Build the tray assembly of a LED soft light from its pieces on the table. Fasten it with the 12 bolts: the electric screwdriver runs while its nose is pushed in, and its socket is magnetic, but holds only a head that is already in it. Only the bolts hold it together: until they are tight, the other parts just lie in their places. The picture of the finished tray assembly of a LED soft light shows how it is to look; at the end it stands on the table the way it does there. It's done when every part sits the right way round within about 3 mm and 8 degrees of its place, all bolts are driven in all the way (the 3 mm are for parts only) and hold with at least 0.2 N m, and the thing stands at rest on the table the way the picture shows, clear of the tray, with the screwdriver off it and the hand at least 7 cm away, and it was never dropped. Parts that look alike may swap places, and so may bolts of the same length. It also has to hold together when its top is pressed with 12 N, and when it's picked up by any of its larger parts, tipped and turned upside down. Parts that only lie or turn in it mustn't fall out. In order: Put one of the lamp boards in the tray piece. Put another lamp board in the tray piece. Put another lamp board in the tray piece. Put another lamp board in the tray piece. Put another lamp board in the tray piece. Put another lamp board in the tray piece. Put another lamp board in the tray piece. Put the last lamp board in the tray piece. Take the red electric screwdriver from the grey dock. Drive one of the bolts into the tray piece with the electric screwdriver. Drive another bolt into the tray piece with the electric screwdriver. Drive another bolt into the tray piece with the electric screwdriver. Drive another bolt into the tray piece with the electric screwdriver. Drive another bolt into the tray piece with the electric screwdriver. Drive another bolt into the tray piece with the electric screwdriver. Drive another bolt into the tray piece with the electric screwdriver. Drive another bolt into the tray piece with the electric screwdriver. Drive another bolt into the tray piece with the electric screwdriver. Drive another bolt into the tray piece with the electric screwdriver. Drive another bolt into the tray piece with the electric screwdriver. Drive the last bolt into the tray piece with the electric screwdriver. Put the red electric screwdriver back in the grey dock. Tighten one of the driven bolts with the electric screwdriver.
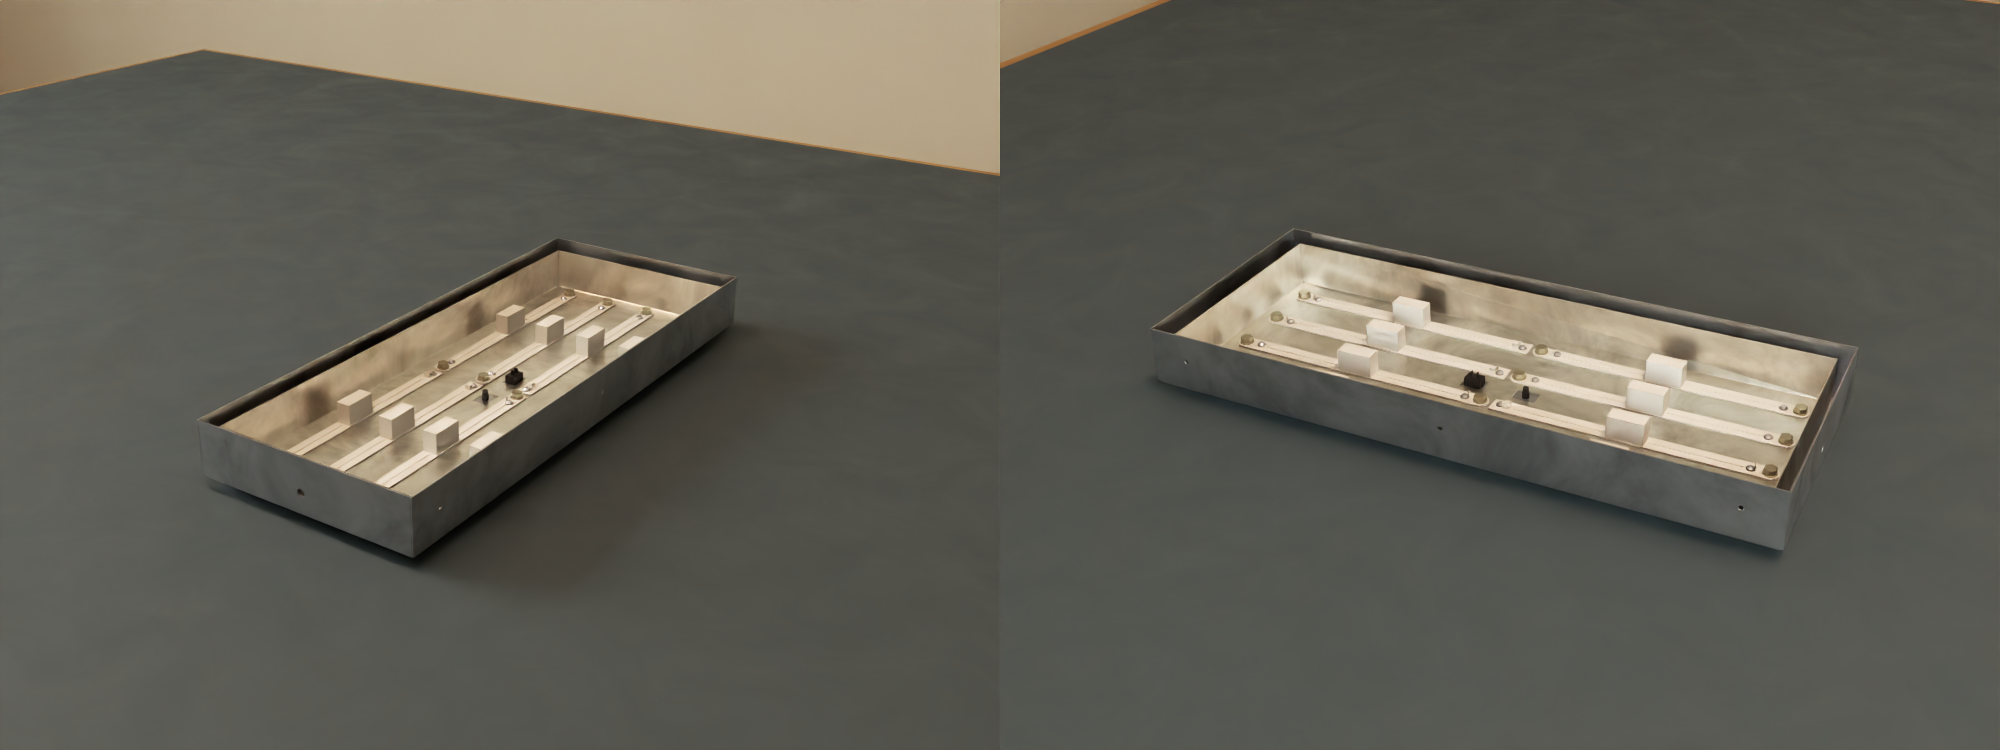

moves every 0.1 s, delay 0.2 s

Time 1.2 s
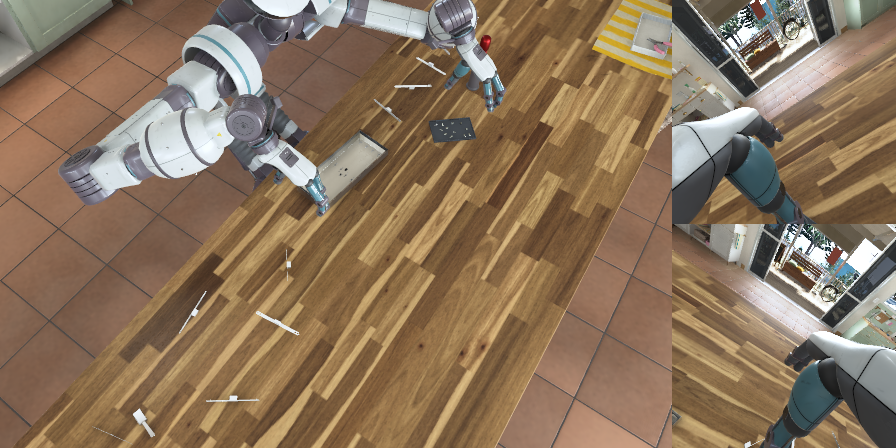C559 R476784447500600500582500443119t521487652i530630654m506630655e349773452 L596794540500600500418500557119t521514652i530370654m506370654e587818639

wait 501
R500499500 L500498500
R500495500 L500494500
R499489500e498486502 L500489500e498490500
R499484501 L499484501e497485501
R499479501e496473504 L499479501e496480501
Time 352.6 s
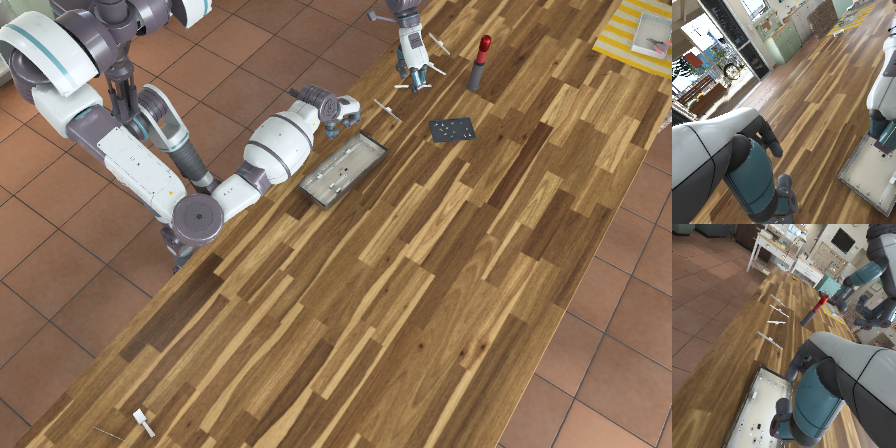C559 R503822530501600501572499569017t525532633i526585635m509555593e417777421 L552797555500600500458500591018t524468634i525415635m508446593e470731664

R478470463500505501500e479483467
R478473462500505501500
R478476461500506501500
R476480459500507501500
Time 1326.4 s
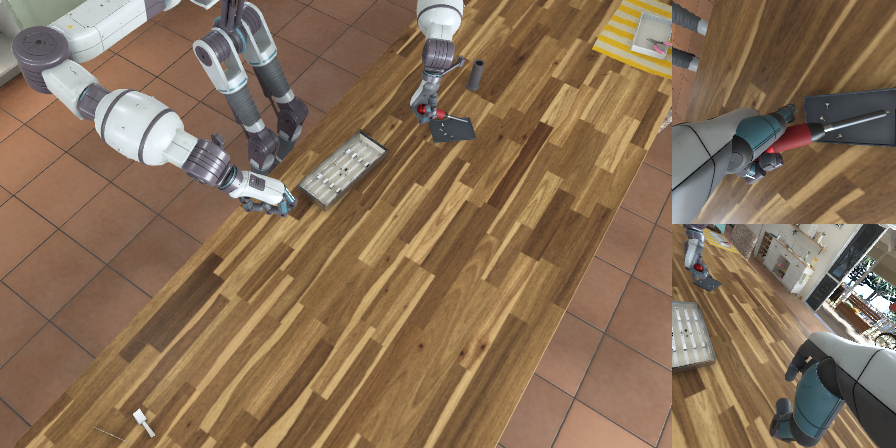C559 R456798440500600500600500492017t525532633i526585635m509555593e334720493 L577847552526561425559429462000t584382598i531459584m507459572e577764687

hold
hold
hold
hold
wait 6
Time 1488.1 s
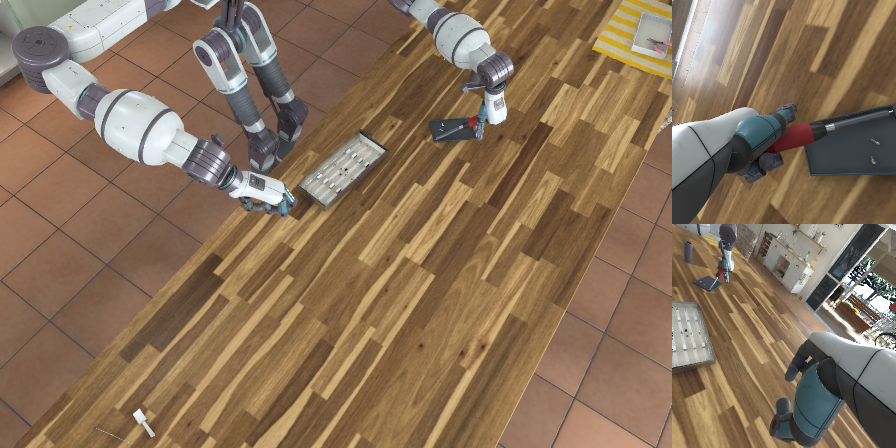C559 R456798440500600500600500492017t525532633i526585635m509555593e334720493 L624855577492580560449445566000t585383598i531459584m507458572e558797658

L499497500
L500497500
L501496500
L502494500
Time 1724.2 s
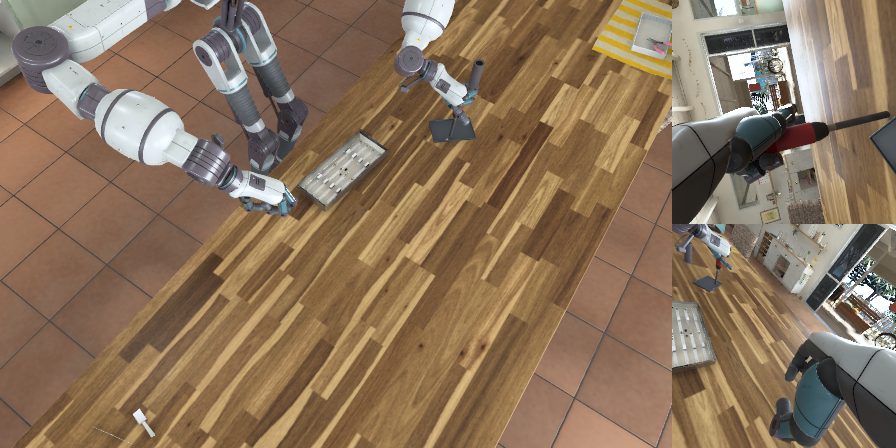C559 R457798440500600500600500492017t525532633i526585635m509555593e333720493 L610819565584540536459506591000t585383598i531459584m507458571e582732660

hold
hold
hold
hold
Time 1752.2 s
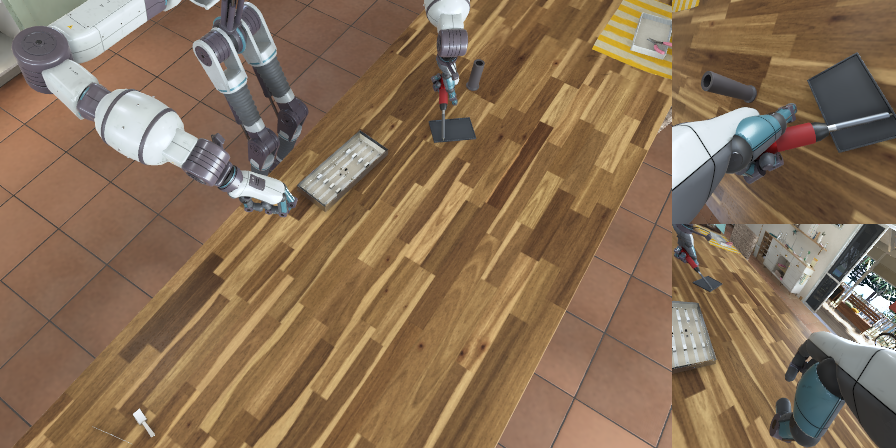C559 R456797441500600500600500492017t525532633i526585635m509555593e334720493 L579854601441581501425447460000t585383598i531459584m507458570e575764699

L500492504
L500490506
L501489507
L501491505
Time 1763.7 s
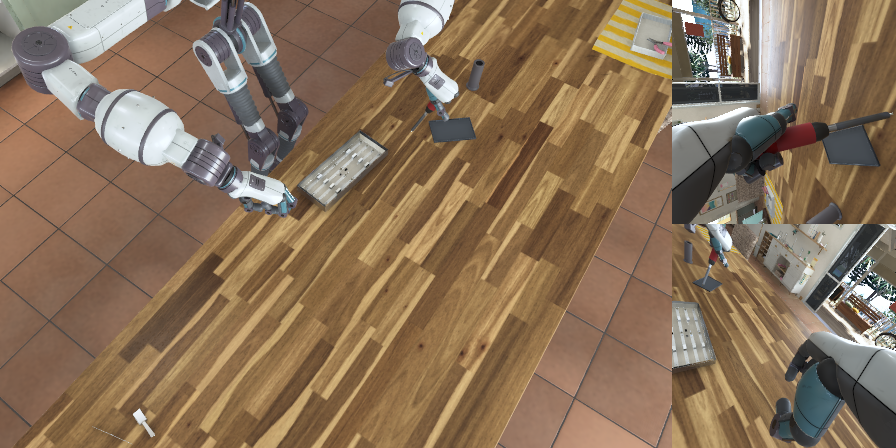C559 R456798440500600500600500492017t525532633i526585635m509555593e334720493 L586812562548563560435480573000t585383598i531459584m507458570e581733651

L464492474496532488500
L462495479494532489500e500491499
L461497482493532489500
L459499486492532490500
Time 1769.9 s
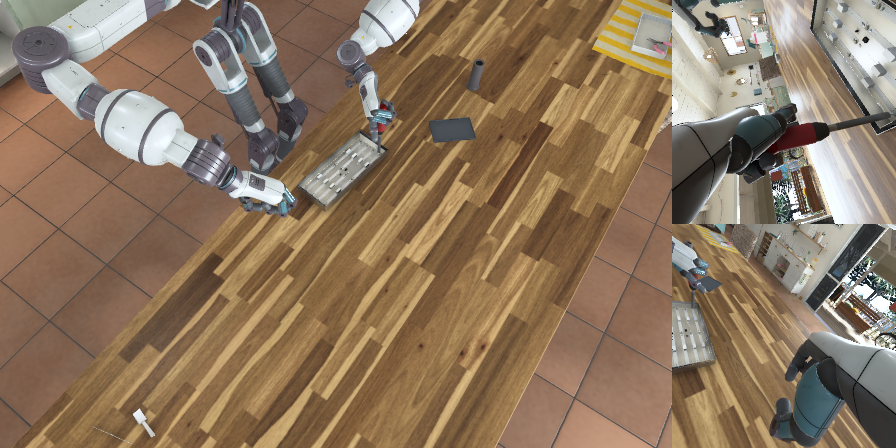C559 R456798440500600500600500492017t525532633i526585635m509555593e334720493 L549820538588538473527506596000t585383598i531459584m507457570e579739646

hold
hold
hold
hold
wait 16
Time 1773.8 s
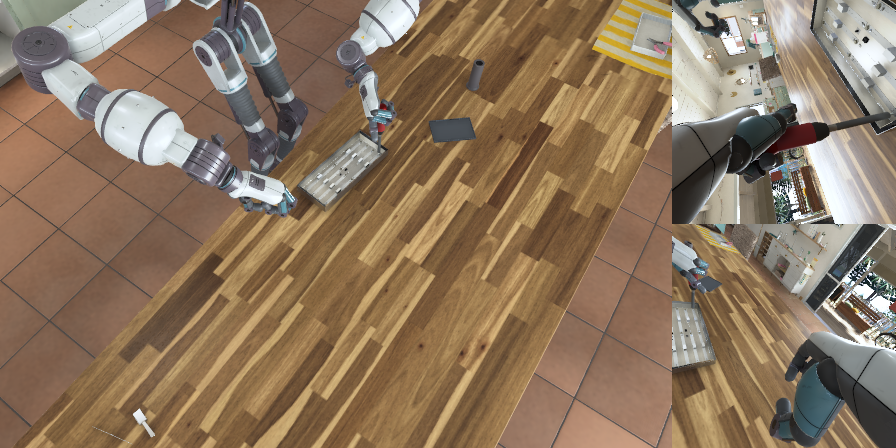C559 R456798440500600500600500492017t525532633i526585635m509555593e334720493 L549820538588538473527506596000t585383598i531459584m507457570e579739646

hold
hold
hold
hold
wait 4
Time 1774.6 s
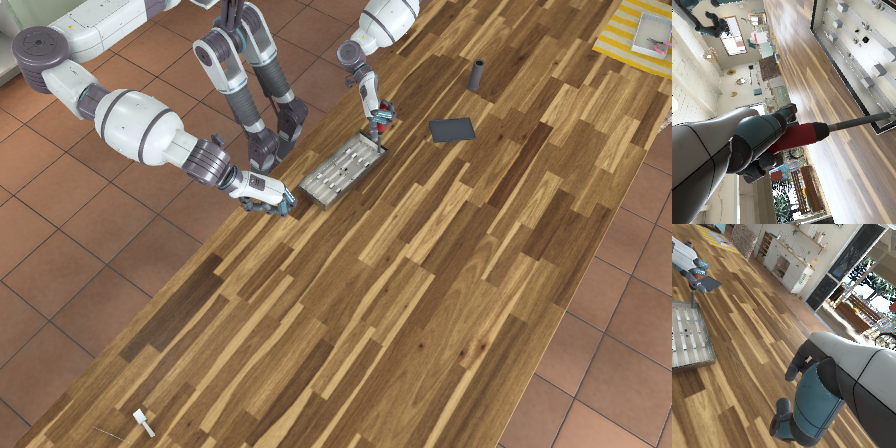C559 R456798440500600500600500492017t525532633i526585635m509555593e334720493 L549820538588538473527506596000t585383598i531459584m507457570e579739646

hold
hold
hold
hold
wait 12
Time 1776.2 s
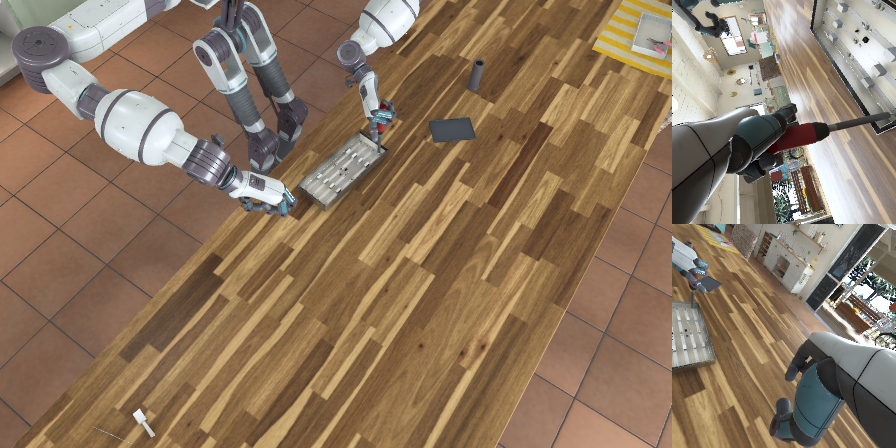C559 R456798440500600500600500492017t525532633i526585635m509555593e334720493 L549820538588538473527506596000t585383598i531459584m507457570e579739646

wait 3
L500500500
L501501500
hold
L502501501
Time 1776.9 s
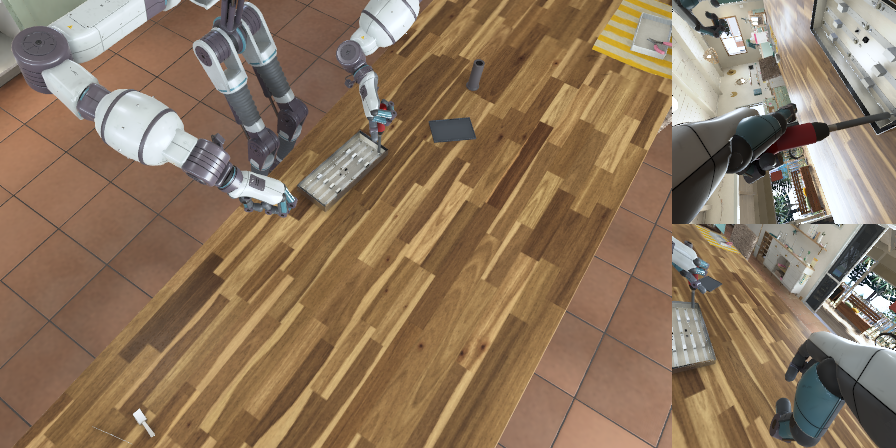C559 R456798440500600500600500492017t525532633i526585635m509555593e334720493 L549820538588538473527506596000t585383598i531459584m507457570e579739646

L501502501
L501503501
L500502500
L500501500
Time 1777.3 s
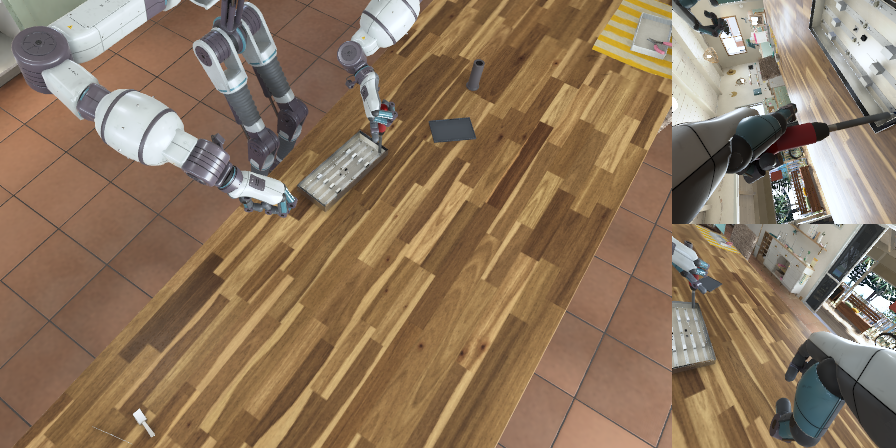C559 R456798440500600500600500492017t525532633i526585635m509555593e334720493 L550821538588538473527506596000t585383598i531459584m507457570e579740647

L499502500
hold
L500501500
L500501500
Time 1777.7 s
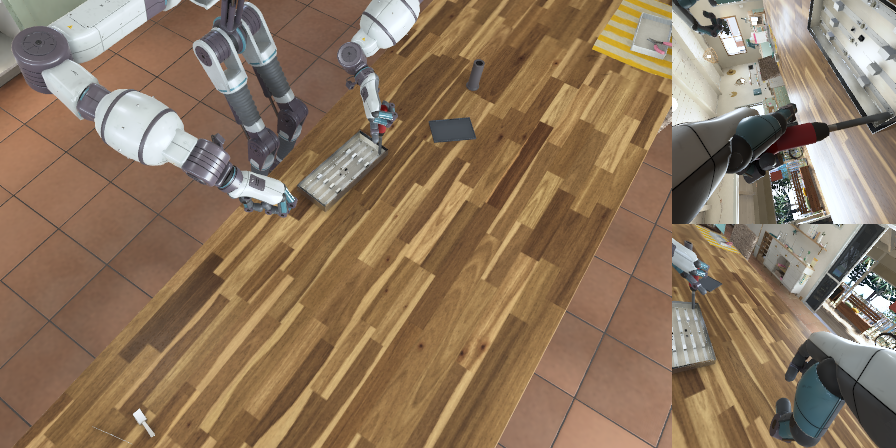C559 R456798440500600500600500492017t525532633i526585635m509555593e334720493 L550822538588538473527506596000t585383598i531459584m507457570e579741647

hold
hold
hold
hold
hold
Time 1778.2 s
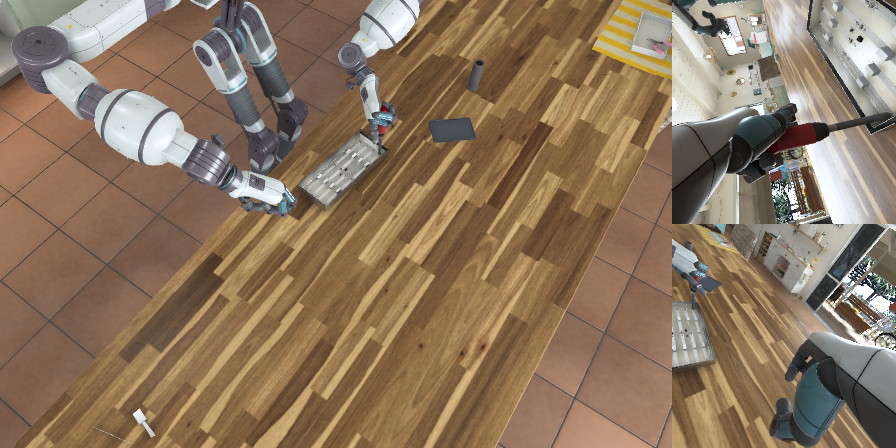C559 R456798440500600500600500492017t525532633i526585635m509555593e334720493 L550823538588538473527506596000t585383598i531459584m507457570e579741647

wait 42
L501501500
hold
L502502500
L502503499
L503503499501500500500
L502503499
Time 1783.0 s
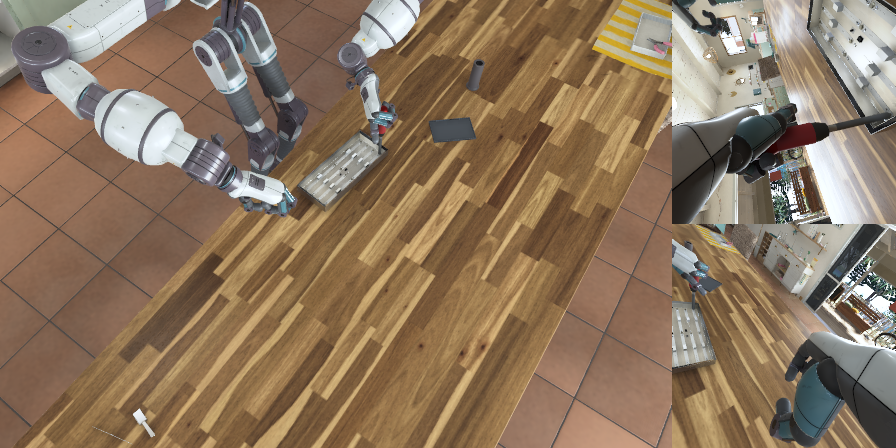C559 R456797441500600500600500492017t525532633i526585635m509555593e334720493 L550823538588539473527507596000t585383598i531459584m507457570e579741647

L502503499
L501504500500500500500
L501504501
L501504501
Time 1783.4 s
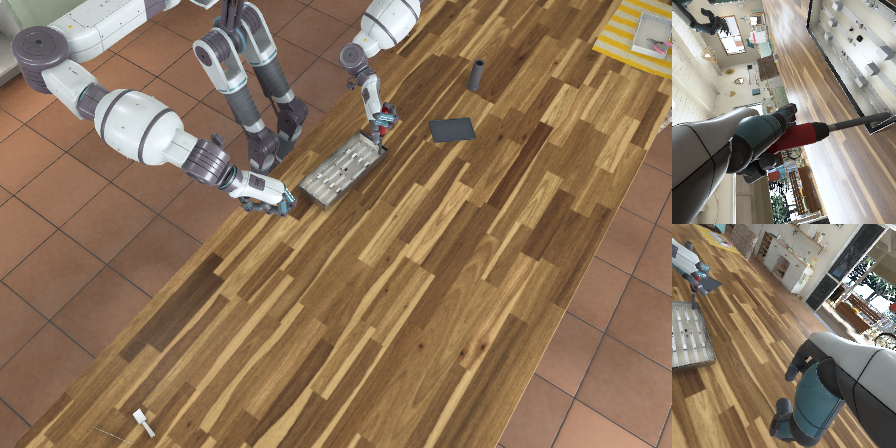C559 R456798441500600500600500492017t525532633i526585635m509555593e334720493 L551823538588540473527506596000t585383598i531459584m507457570e579741647

L501504500
hold
hold
L501503500
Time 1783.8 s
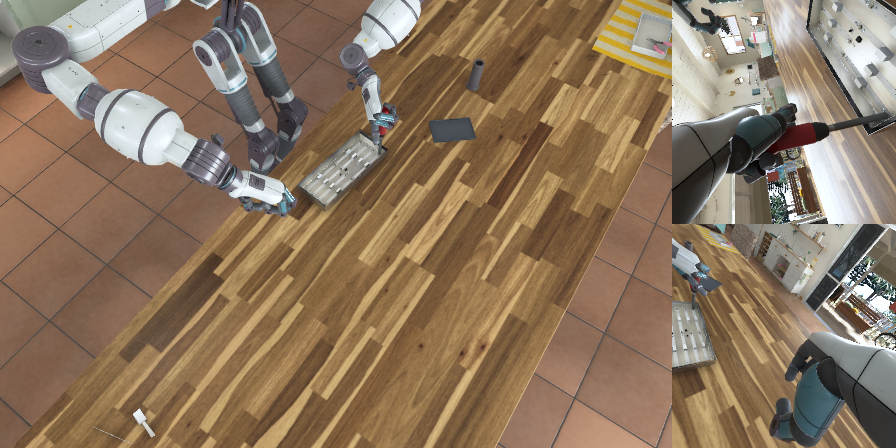C559 R456798441500600500600500492017t525532633i526585635m509555593e334720493 L551824538587541473527507596000t585383598i531459584m507457570e579741648

hold
hold
L501503500
hold
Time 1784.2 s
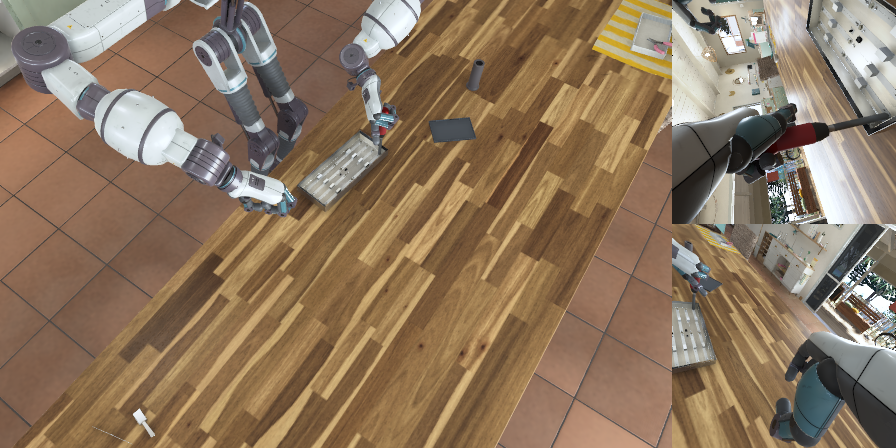C559 R456797441500600500600500492017t525532633i526585635m509555593e334720493 L551824538587541473527506596000t585383598i531459584m507457570e579741648

L502503500
hold
hold
L501503500e499500495
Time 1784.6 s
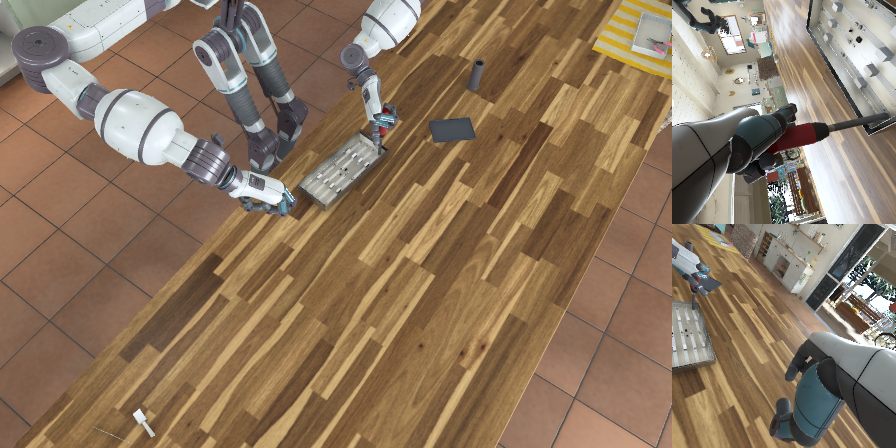C559 R456797441500600500600500492017t525532633i526585635m509555593e334720493 L551824538587541473527506596000t585383598i531459584m507457570e579741648

hold
L500504500
hold
hold
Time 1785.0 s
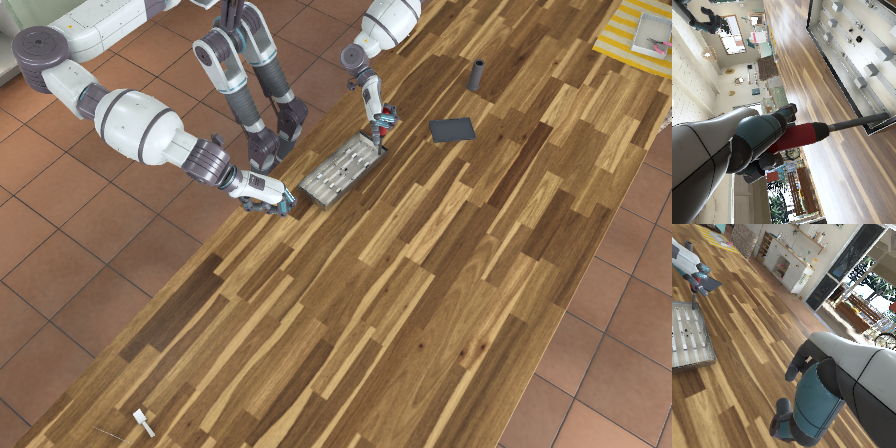C559 R456798441500600500600500492017t525532633i526585635m509555593e334720493 L551824538587541473527506596000t585383598i531459584m507457570e579741647

L502503500
hold
hold
L501503500
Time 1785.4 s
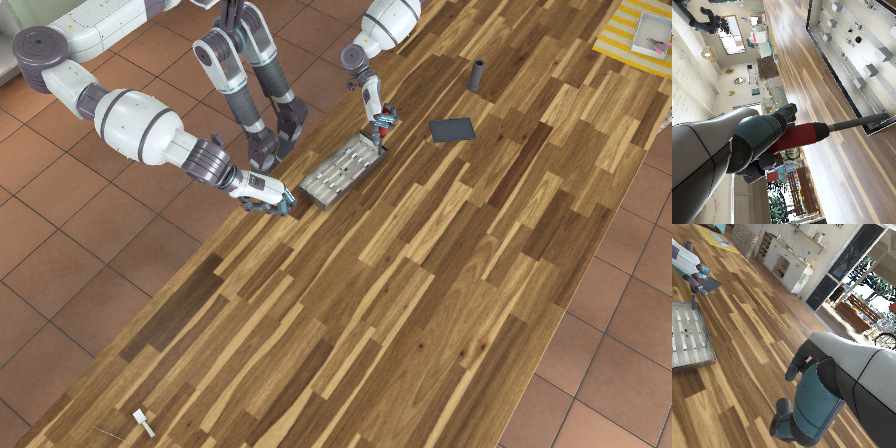C559 R456797441500600500600500492017t525532633i526585635m509555593e334720493 L551825538587541473527506596000t585383598i531459584m507457570e579741647

hold
L501504501
hold
hold
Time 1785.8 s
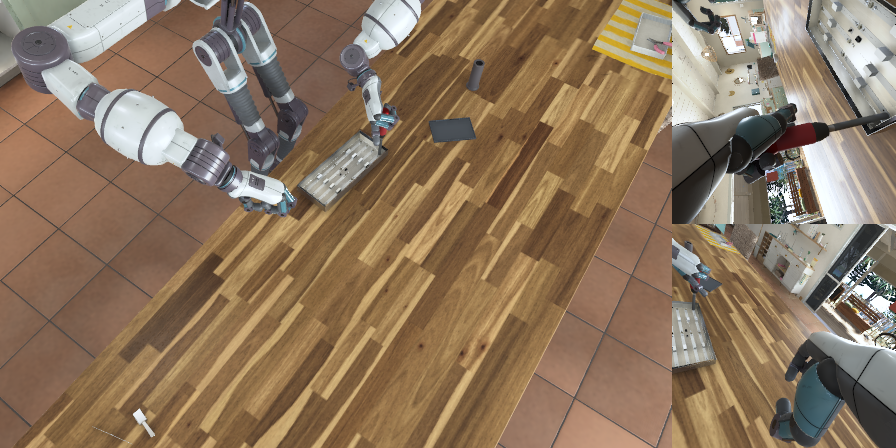C559 R456797441500600500600500492017t525532633i526585635m509555593e334720493 L551825538587541473527506596000t585383598i531459584m507457570e579741647

hold
hold
hold
hold
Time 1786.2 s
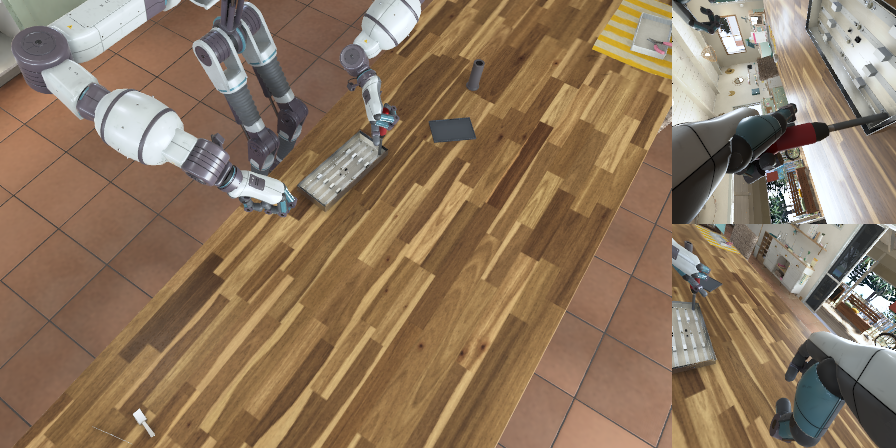C559 R456797441500600500600500492017t525532633i526585635m509555593e334720493 L551825538587541473527507596000t585383598i531459584m507457570e579741647

hold
hold
hold
hold
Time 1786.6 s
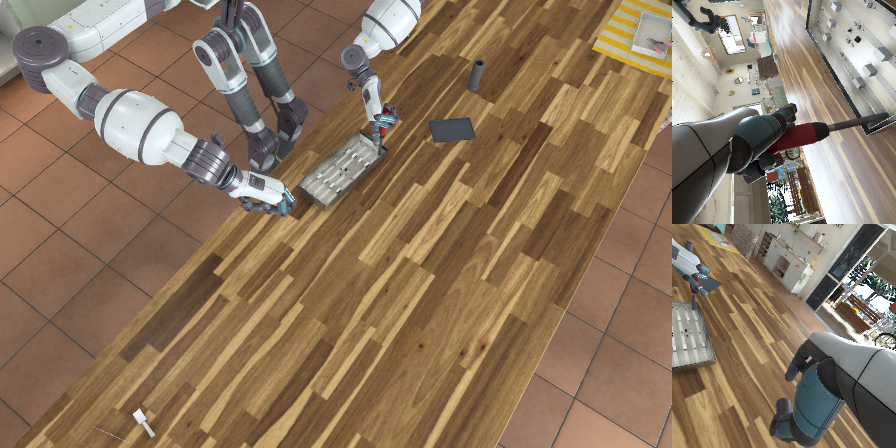C559 R456797441500600500600500492017t525532633i526585635m509555593e334720493 L551825538587541473527507596000t585383598i531459584m507457570e579741647

hold
L501503500
hold
hold
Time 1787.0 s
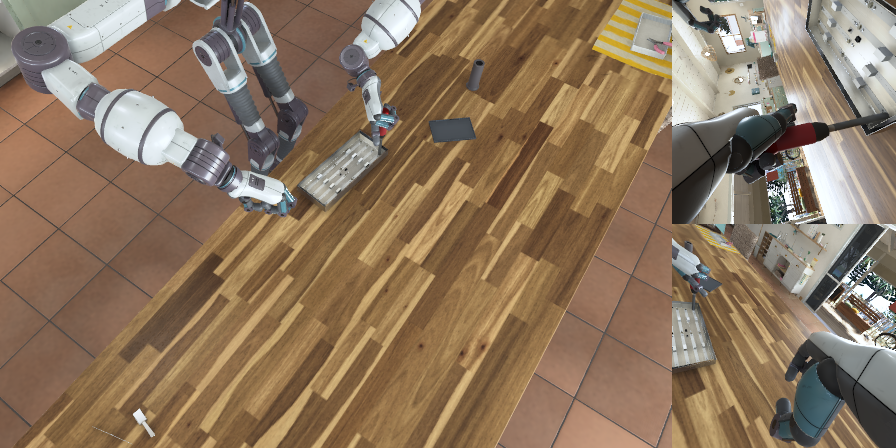C559 R456797441500600500600500492017t525532633i526585635m509555593e334720493 L551825538587541473527507596000t585383598i531459584m507457570e579741647

hold
L500503499501500498500
L497500495504500497500
L494497488508501495500
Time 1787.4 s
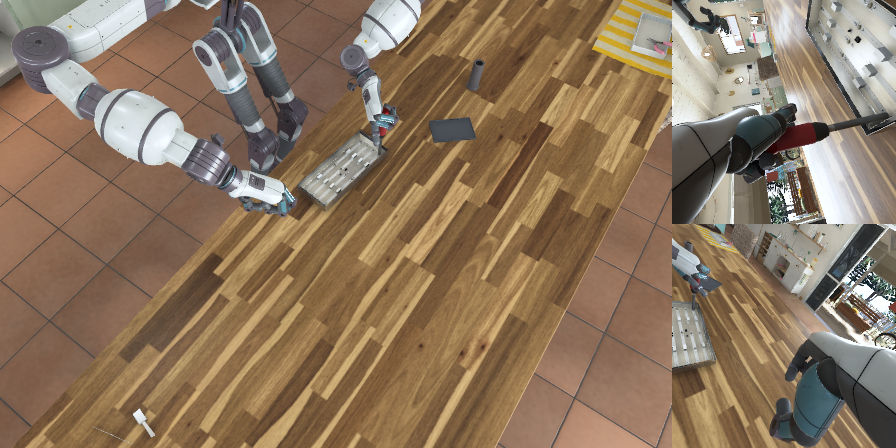C559 R456797441500600500600500492017t525532633i526585635m509555593e334720493 L551825538587541473527506596000t585383598i531459584m507457570e579741647

L491498480513501493500e489485462
L489501473517500492500
L489504471519500492500e481490452
L490505471519500493500e482505462
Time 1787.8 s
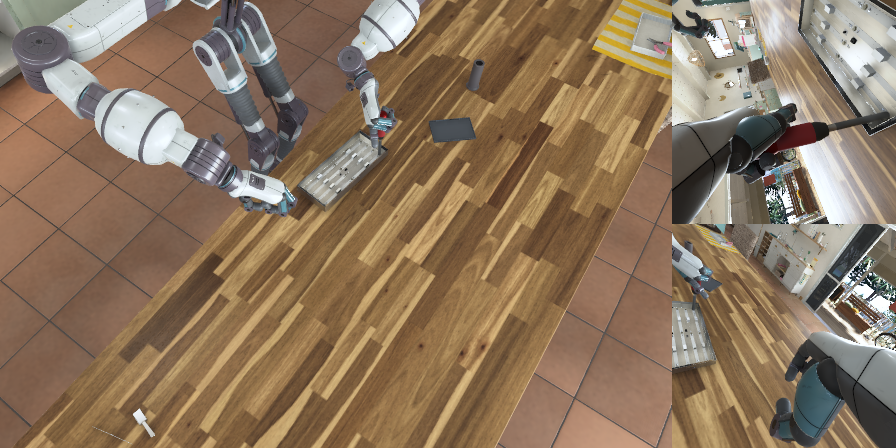C559 R457797441500600500600500492017t525532633i526585635m509555593e334720493 L549824534589539476528495596000t585383598i531459584m507457570e577738639

L492507473518500493500e483516470
L493506477516500495500e485519475
L495501485509500497500e491514487
L496494492e497511498
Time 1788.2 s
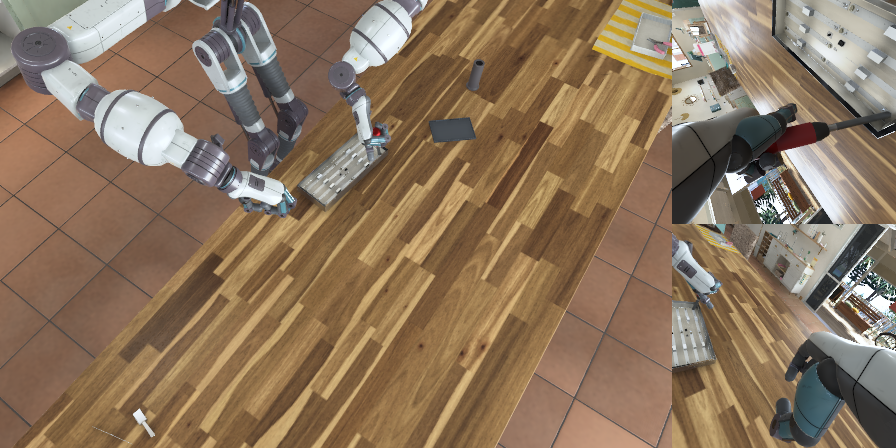C559 R456798440500600500600500492017t525532633i526585635m509555593e334720493 L545826522593535487526466591000t585383598i531459584m507457570e570738622

L497489495e500507503
L497489496e500506503
L497490496
L498491495
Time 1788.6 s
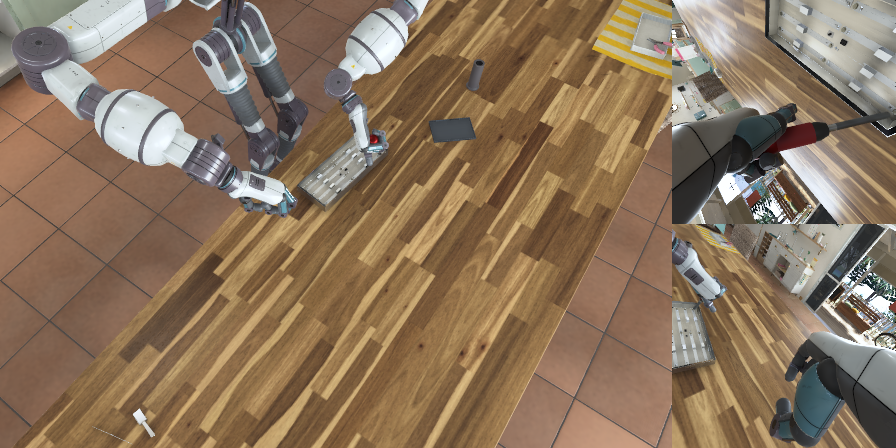C559 R457797440500600500600500492017t525532633i526585635m509555593e333720493 L543824518594533490524458588000t585383598i531459584m507457570e568743619

L499496497
hold
hold
hold
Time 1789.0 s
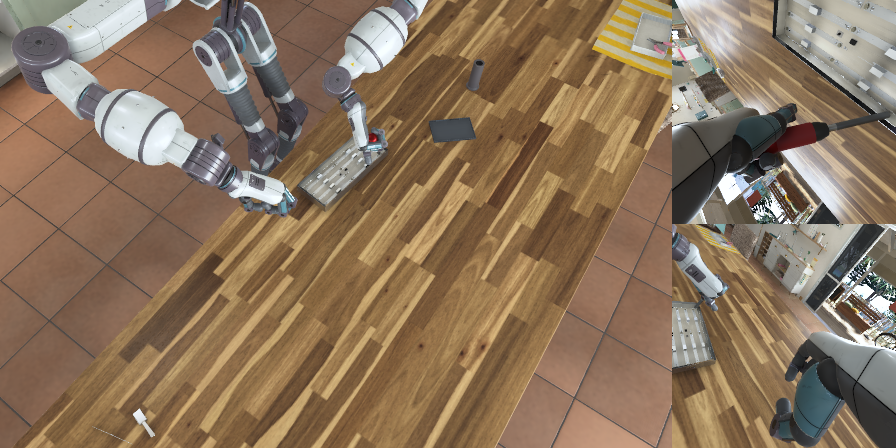C559 R456798440500600500600500492017t525532633i526585635m509555593e333720493 L542821516594533489524459588000t585383598i531459584m507457570e567743619

hold
hold
hold
hold
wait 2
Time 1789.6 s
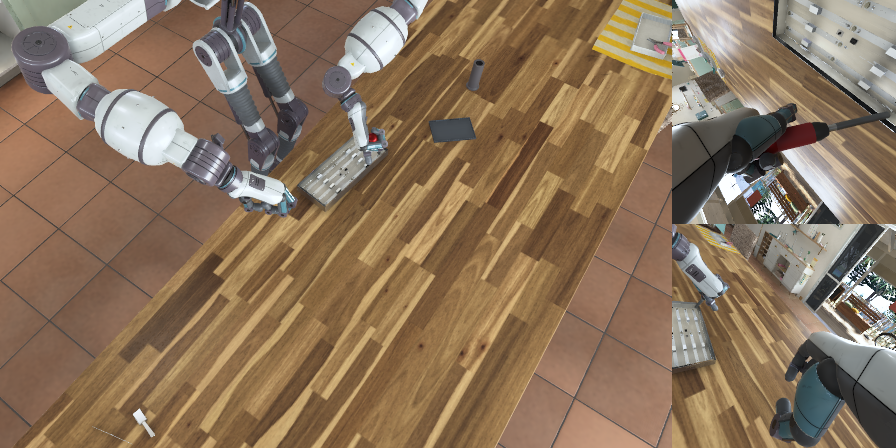C559 R456798440500600500600500492017t525532633i526585635m509555593e333720493 L542821516594533489524459588000t585383598i531459584m507457570e568743619

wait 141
Le499490495
Le496477488
Le494467483
L499499500e492465482
Le490466482
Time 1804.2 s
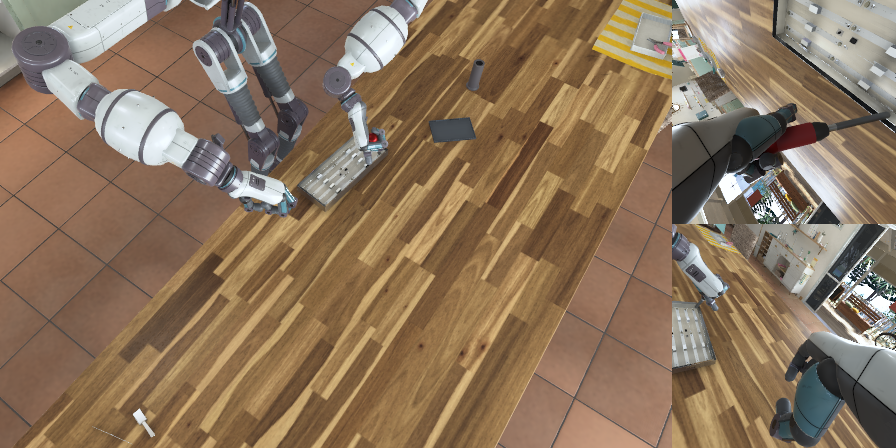C559 R457797441500600500600500492017t525532633i526585635m509555593e334720493 L543821516594532489524459588000t585383598i531459584m507457570e567739617

Le488466482
Le487468483
hold
hold
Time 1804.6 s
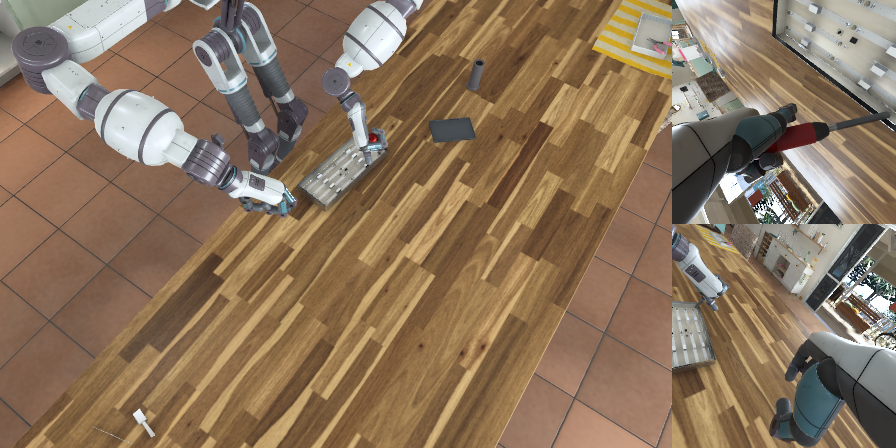C559 R456797440500600500600500492017t525532633i526585635m509555593e333720493 L542821516594532489524459588000t585383598i531459584m507457570e563724609

hold
L501499500501500501500
hold
hold
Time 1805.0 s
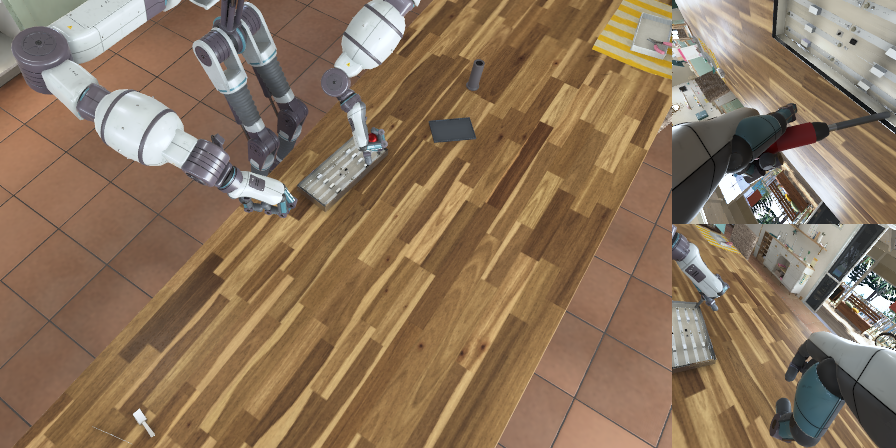C559 R456798440500600500600500492017t525532633i526585635m509555593e334720493 L542821516594532489524459588000t585383598i531459584m507457570e561720607

L499498500
L498493500e504503505
L499486502e510509514
L505475507499501501500e521515531
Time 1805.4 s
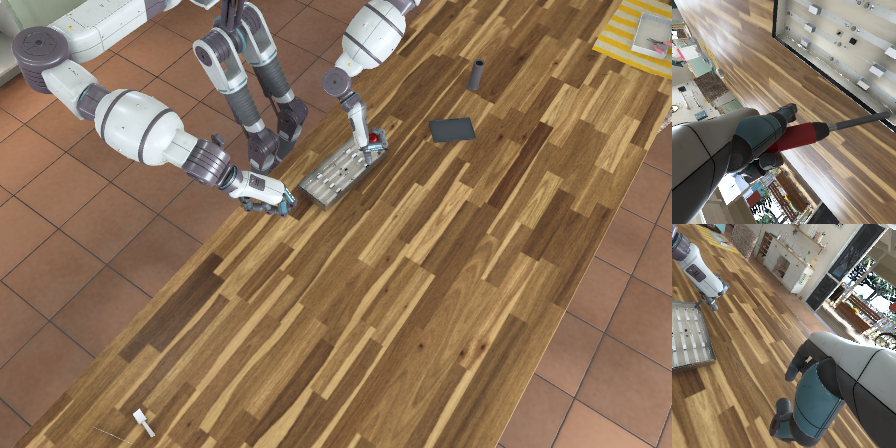C559 R456798440500600500600500492017t525532633i526585635m509555593e334720493 L542821516594533489524458588000t585383598i531459584m507457570e561720607

L514465513499502502500e529514547
L525465523499505504500
L532470530498508505500
L536476534498511506500
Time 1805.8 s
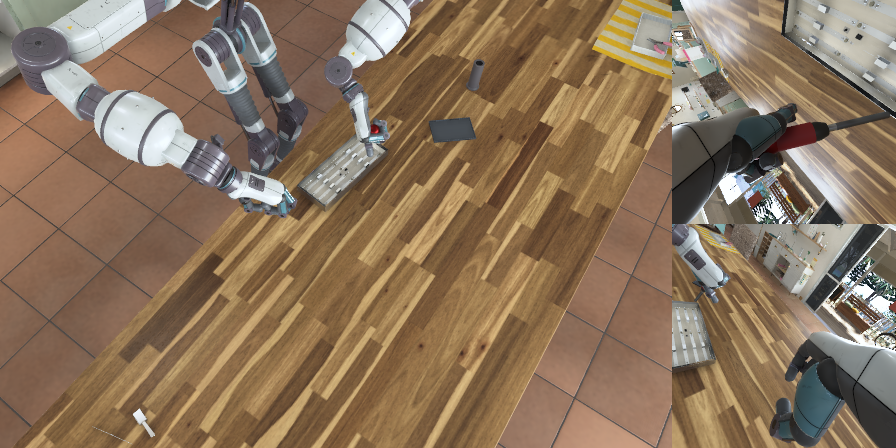C559 R456798440500600500600499492017t525532633i526585635m509555593e333720493 L544812518593534488526459587000t585383598i531459584m507457570e569725619

L537483536498513508500e525481583
L539486536497516509500e519482591
L540487537496518510500
L540487539496519511500e504484594
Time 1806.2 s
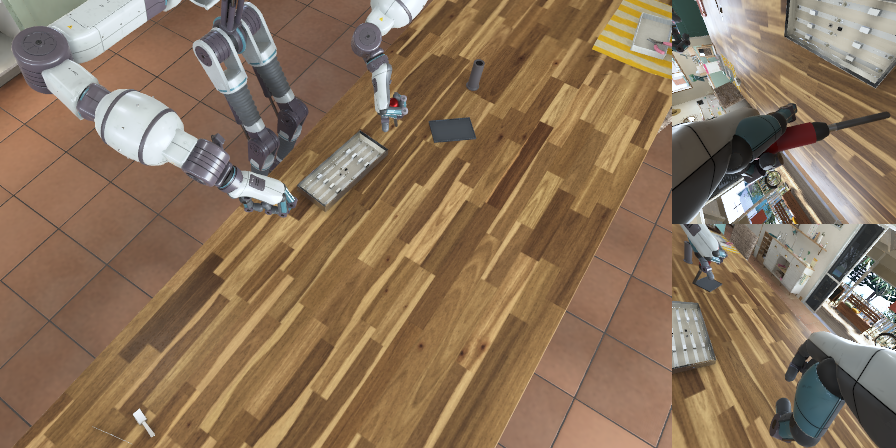C559 R456798440501600500600499492017t525532633i526585635m509555593e333720493 L558802531587541474542464584000t585383598i531459584m507457570e580717649

L540491541496520511500e497484586
L540491541495520510500
L539492541495520509500
L538494540495520509500
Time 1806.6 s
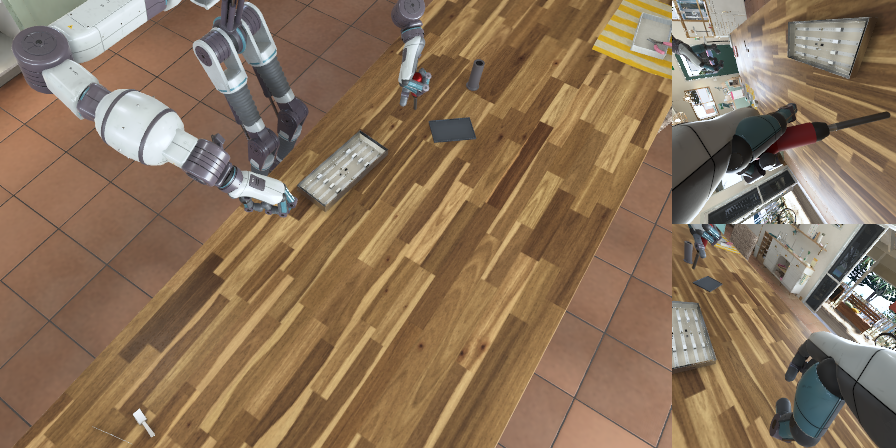C559 R457798441500600500600500492017t525532633i526585635m509555593e333720493 L573798546571549450566477571000t586383598i531459584m507457570e583712687

L537495539495520508500e489481534
L537495539495520507500
L536497541496520507500e493510527
L537494542495520506500e495525526
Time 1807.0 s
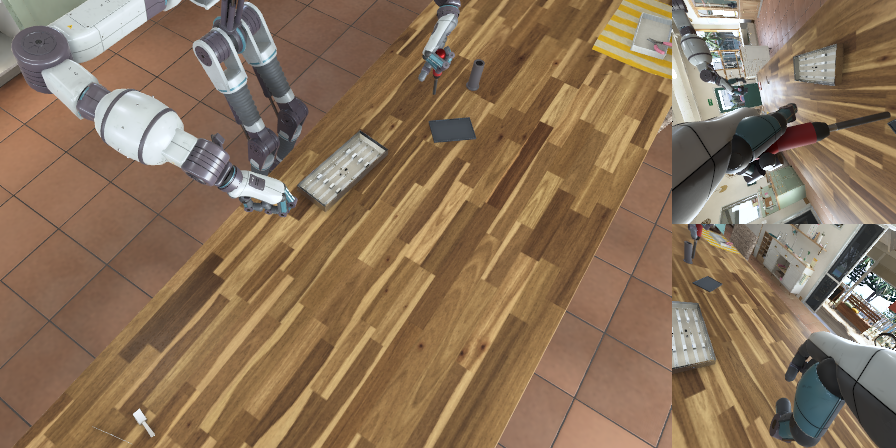C559 R456797440501600500600499492017t525532633i526585635m509555593e333720493 L588794561549550429585490551000t586383598i531459584m507457570e578705709

L536498545496520506500e496534521
L535502546496519505500e498536514
L537496544495518504500
L535502543497515503500
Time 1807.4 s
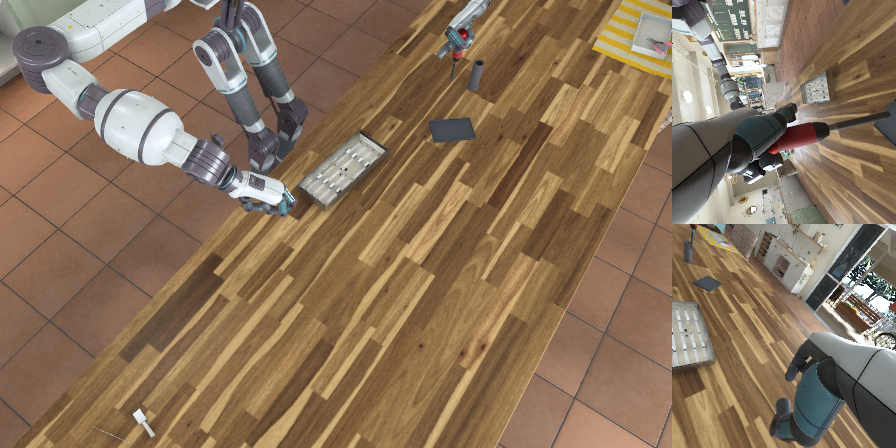C559 R456798441500600500600500492017t525532633i526585635m509555593e334720493 L601793578522547415597501525000t586383598i531459584m507457570e575714720

L536499539497511502500
L535498536498508502500
L531500534499505501500
L523499524e503501495
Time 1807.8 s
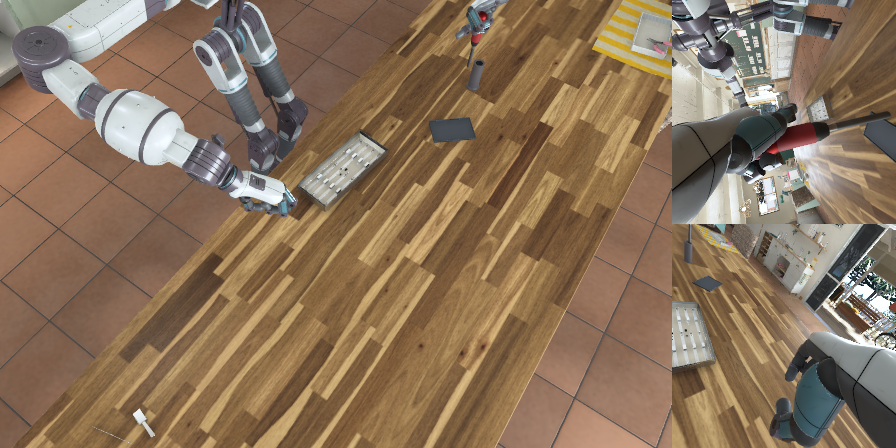C559 R457797440500600500600500492017t525532633i526585635m509555593e334719493 L615791596501541409600506504000t586383598i531459584m507457570e575722721

L514500514501501500500
L506500505
hold
hold
